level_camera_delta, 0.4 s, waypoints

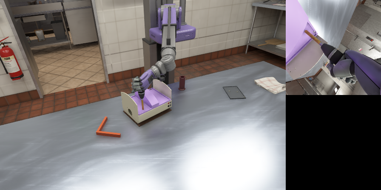R -100 491 861, -96 22 19, -13 25 -96, 0, tips 37 65 101, 19 31 76, 6 29 74, -8 26 68, -19 29 64. Base. Camera 711, -3 53 84, 100 6 0

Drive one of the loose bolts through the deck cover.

R500502500499501501500t497508496i500499478m500499497r500502485l504501499 B500500500
